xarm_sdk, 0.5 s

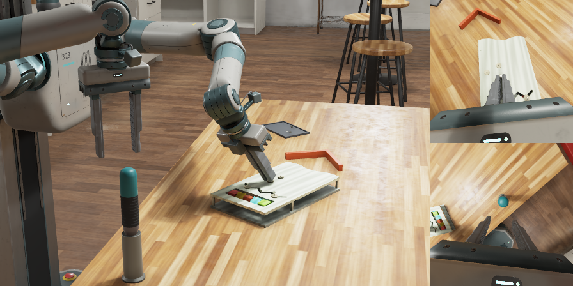R 502 -493 263, 0 0 -100, -72 -70 0, 62. L 684 -42 62, 32 45 -83, 91 -40 13, 6. Base. Camera 1136 -1682 720, -32 89 -32, 94 34 -1
right.set_servo_cartesian([501.9, -492.5, 262.7, 179.9, 0.0, -45.8])
right.set_gripper_position(410)
left.set_servo_cartesian([683.9, -42.0, 62.1, 171.1, -32.7, 70.9])
left.set_gripper_position(38)
base.move(0.0, 0.0, 0.0)

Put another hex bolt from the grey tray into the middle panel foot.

right.set_servo_cartesian([501.8, -492.5, 262.8, 179.9, 0.0, -45.8])
left.set_servo_cartesian([682.6, -41.6, 68.0, 171.3, -32.6, 70.9])
left.set_gripper_position(0)
base.move(-0.2, 0.0, 0.0)
